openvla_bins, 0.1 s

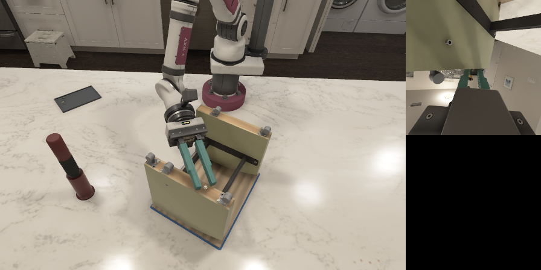R 3 90 483, 33 83 -45, 92 -19 34, 20. Camera 610, 4 -69 -72

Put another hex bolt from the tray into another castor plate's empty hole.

128 127 127 141 127 134 64
